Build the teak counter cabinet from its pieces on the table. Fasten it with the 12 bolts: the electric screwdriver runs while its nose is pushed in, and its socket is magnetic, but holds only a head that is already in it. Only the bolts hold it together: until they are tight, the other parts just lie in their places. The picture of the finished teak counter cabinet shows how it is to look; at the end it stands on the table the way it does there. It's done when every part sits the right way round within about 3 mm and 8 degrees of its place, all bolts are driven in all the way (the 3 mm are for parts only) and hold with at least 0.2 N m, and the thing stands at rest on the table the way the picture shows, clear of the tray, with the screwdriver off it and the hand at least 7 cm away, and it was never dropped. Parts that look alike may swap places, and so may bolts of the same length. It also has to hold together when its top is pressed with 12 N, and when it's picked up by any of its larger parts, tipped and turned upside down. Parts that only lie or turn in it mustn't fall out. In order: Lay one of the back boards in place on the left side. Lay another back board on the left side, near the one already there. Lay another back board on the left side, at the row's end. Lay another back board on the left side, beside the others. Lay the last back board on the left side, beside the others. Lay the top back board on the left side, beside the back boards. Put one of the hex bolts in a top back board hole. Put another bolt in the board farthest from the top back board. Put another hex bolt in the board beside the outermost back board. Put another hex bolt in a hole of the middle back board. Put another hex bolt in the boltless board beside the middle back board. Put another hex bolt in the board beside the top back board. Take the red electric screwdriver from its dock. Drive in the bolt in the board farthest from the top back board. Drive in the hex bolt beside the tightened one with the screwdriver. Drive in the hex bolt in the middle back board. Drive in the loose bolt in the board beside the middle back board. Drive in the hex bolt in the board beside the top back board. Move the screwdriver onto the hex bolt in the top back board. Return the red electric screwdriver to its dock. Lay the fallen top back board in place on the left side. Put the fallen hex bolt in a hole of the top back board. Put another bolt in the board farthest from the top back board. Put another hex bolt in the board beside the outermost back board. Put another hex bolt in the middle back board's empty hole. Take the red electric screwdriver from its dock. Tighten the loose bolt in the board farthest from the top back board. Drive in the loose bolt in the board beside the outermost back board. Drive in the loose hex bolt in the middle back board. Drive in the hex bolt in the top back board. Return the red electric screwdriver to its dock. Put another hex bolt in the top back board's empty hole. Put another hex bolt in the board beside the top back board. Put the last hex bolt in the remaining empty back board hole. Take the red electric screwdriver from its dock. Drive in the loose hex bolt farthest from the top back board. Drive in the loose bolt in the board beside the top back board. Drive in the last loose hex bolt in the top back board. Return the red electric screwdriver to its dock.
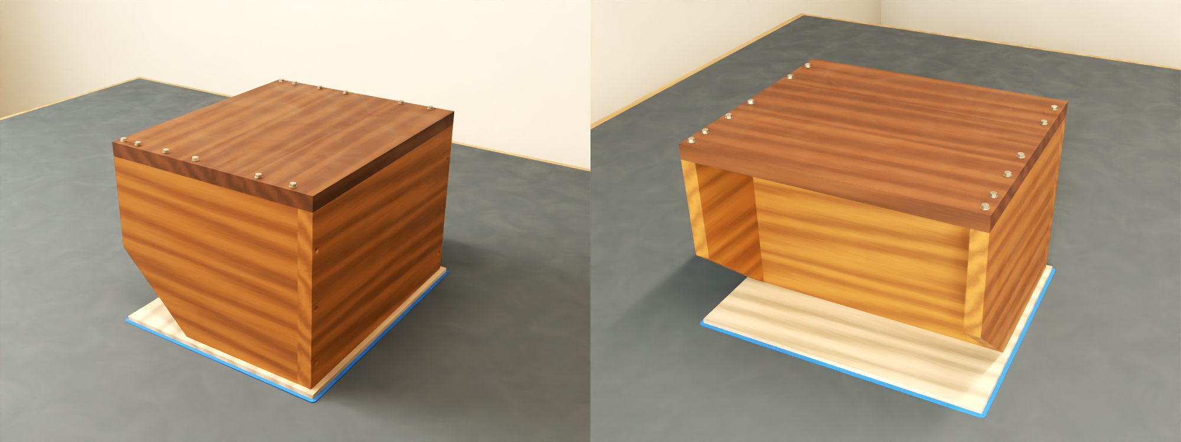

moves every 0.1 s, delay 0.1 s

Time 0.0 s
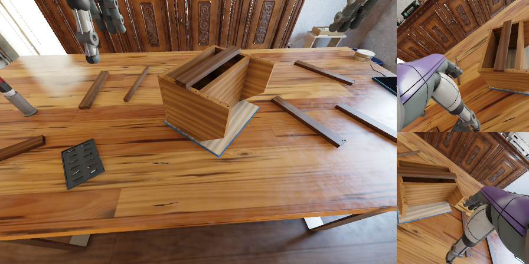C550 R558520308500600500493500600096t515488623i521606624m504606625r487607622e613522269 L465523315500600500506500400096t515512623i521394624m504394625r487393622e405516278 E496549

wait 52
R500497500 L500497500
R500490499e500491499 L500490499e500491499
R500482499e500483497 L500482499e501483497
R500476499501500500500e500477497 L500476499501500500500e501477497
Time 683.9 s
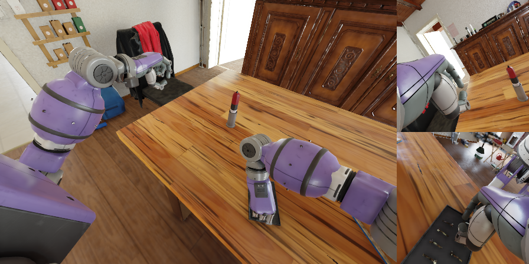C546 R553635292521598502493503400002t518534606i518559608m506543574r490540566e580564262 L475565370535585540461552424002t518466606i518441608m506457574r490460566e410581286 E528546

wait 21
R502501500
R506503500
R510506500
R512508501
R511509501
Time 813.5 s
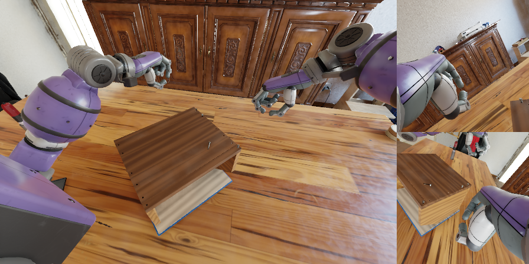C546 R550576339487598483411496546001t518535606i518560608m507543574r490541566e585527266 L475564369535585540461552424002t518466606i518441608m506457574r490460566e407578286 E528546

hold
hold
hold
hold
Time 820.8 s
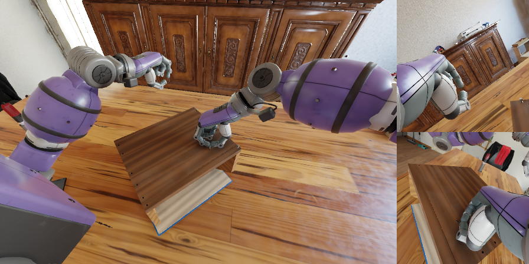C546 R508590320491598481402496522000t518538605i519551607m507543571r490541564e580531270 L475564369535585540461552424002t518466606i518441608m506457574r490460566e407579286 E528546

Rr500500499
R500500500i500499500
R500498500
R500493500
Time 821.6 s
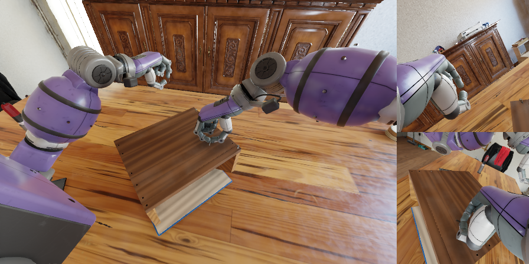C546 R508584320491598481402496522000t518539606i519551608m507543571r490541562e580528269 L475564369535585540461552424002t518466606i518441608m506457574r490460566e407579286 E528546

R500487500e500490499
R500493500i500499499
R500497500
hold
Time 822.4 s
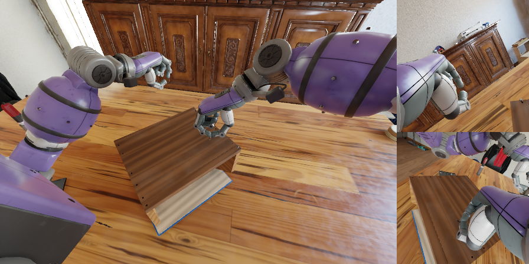C546 R508579320491598480402496522000t518539606i519551608m507543571r490541562e580525269 L475564369535585540461552424002t518466606i518441608m506457574r490460566e407579286 E528546

hold
hold
hold
hold
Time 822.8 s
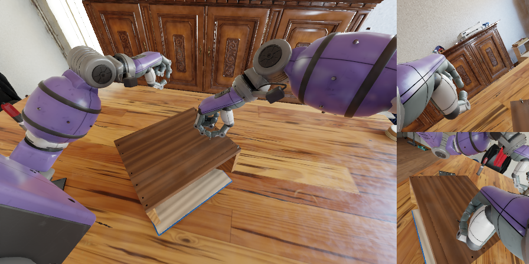C546 R508579320491598480402496522000t518539606i519551608m507543571r490541562e580525269 L475564369535585540461552424002t518466606i518441608m506457574r490460566e407578286 E528546

hold
hold
hold
hold
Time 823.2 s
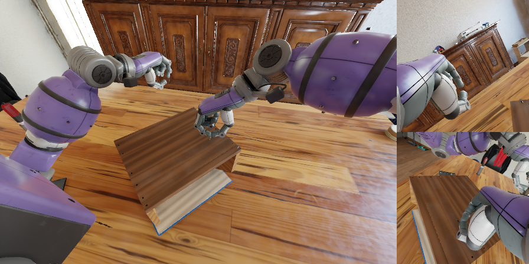C546 R508579320491598480402496522000t518539606i519551608m507543571r490541562e580525269 L475564369535585540461552424002t518466606i518441608m506457574r490460566e407578286 E528546

hold
hold
hold
hold
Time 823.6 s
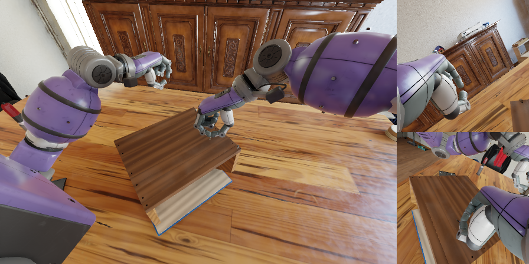C546 R508579320491598480402496522000t518539606i519551608m507543571r490541562e580525269 L475564369535585540461552424002t518466606i518441608m506457574r490460566e407579286 E528546

hold
hold
hold
hold
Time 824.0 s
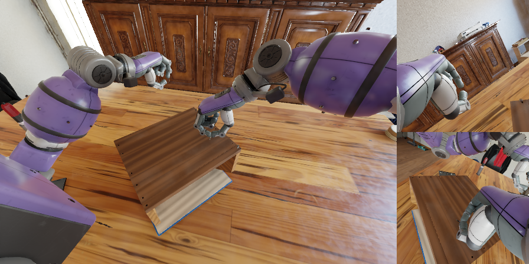C546 R508579320491598480402496522000t518539606i519551608m507543571r490541562e580525269 L475564369535585540461552424002t518466606i518441608m506457574r490460566e407579286 E528546

hold
hold
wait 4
R500500501501499500500
R500499501503499501500
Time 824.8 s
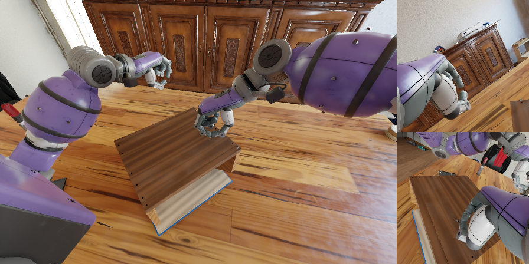C546 R508579320491598480402496522000t518539606i519551608m507543571r490541562e580525269 L475564369535585540461552424002t518466606i518441608m506457574r490460566e407579286 E528546

R500499502505498501500
R501499502506497501500
R501498503507496502500
R502497504509496502500
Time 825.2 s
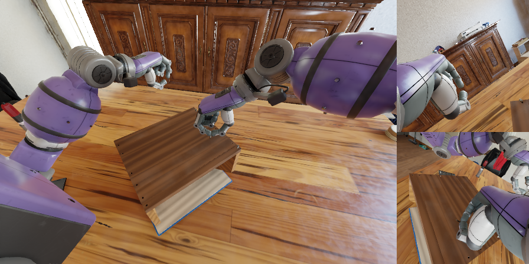C546 R508579321491599487402493518000t518539606i519551608m507543571r490541562e581525268 L475564369535585540461552424002t518466606i518441608m506457574r490460566e407579286 E528546

R502497504512495502500
R502496504514494503500 L502500499501501500500
R502496504514494503500 L503499498502502499500
R503496505515494503500e510503493 L505499497504503498500
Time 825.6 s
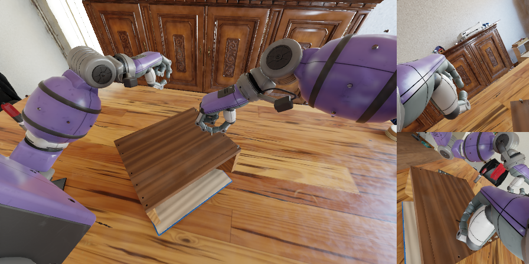C546 R509577323488599503401487509000t518539606i519551608m507543571r490541562e585527266 L475564369535584540460553425002t518466606i518441608m506457574r490460566e407579286 E528546

R503497506516494503500 L508499497506505498500
R503497506516494503500 L511498496506506498500
R502498505515495503500 L514499494507508498500
R502497505515495503500 L516500493508510498500
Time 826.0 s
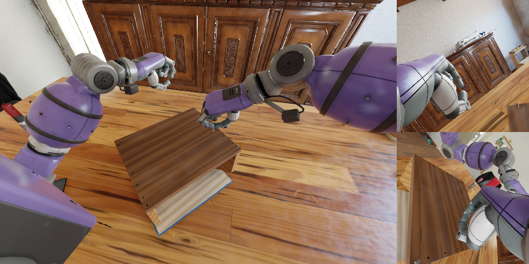C546 R510576327482595524402482496000t518539606i519551608m507543571r490541562e589530263 L479564368540580544457559432002t518466606i518441608m506457574r490460566e407581284 E528546

R503497504515495503500 L520501492507512498500
R503498505516496503500 L522501491507513498500
R502499505515496502500e508509493 L521501492505514499500
R502499504515496502500 L521504492503515500500
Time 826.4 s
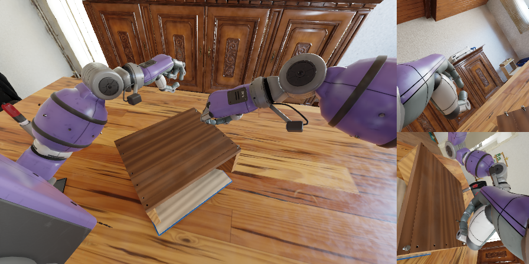C546 R511574330476586544403480485000t518539606i519551608m507543571r490541562e594535259 L487564364550574545448567447002t518466606i518441608m506457574r490460566e407581283 E528546

R503498504515497502500 L520505492500514501500
R503498505516497502500 L520506492498514502500
R502499505516496502500 L519508493496514502500
R502499504516497502500 L517510495493514503500
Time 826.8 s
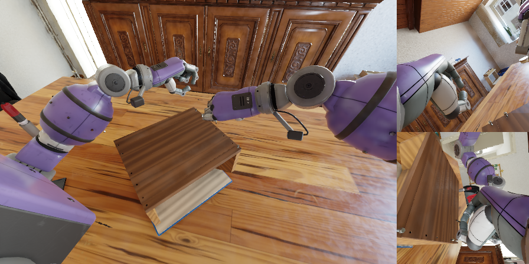C546 R512573332470573562405482475000t518539606i519551608m507543571r490541562e597539256 L497565360558574534437567461002t518466606i518441608m506457574r490460566e407577287 E528546

R502500504516497502500 L516511495490513504500
R502499505517497501500e503517492 L515511495489512504500
R502499505516498501500 L514511497489511504500
R502500505516498501500i500499500 L512511498488510504500
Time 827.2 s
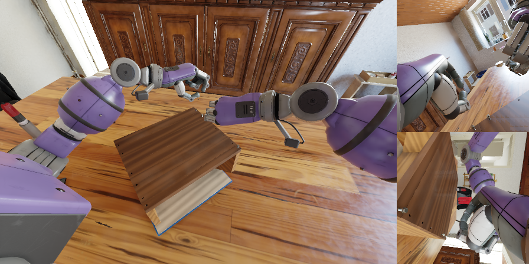C546 R512572335466555576406487467000t518539606i519551608m507543571r490541562e598547252 L504570357558580512426559466002t518466606i518441608m506457574r490460566e412575295 E528546

R503500505515498501500 L510510498488509503500
R502500504514498501500 L509510498489508503500
R501500503512498500500t500502499 L507508499491507503500
R501500503510499500500 L506507499492505502500
